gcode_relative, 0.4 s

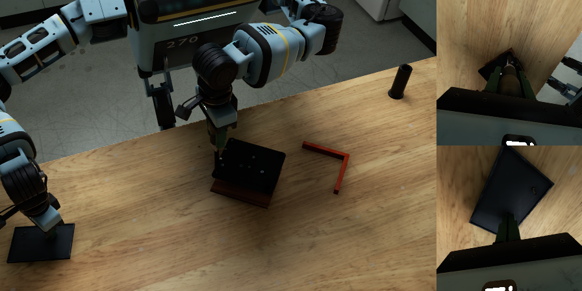R 475 -517 15, -1 -1 -100, -87 -49 1, 2. L 495 -88 222, 0 0 -100, -100 -8 0, 35. Camera 1156 -321 1022, -61 22 -77, 35 94 -1

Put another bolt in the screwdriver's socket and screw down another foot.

T1 G91 G1 X0.0 Y0.0 Z0.0 A0.0 B0.0 C0.0 S0.0
T2 G91 G1 X-0.7 Y0.3 Z-4.7 A0.0 B0.0 C0.0 S0.0
